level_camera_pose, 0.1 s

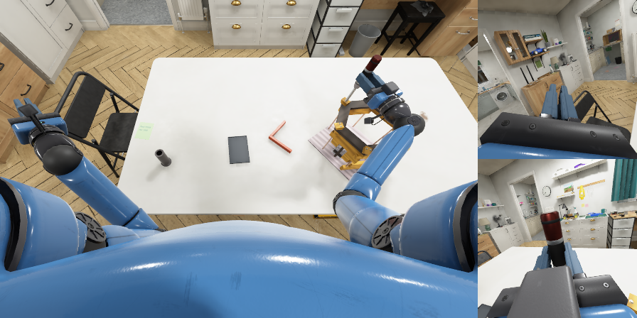R 450 488 565, -36 -3 93, 93 1 36, 30. L -586 409 362, -70 -8 71, 59 50 64, 8. Base. Head 0 64. Camera 826, 0 90 44, 100 0 0
R613622391464497593593501536030 L353602341430492571559550564008 B500500500 E500500

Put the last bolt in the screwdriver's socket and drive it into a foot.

R613623391465498594594501535000 L354602341430492571558550564009 E501500
